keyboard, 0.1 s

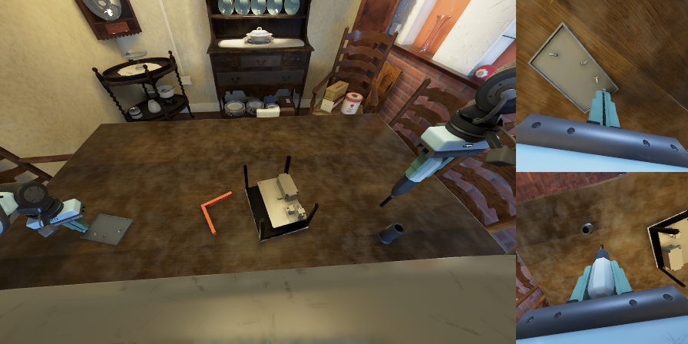R 405 329 278, 0 100 0, -100 0 -8, 33. L -618 589 242, 0 100 0, -89 0 -45, 2. Base. Camera 633, 0 77 64, 100 0 0

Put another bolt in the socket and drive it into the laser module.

R> x10 L> x2
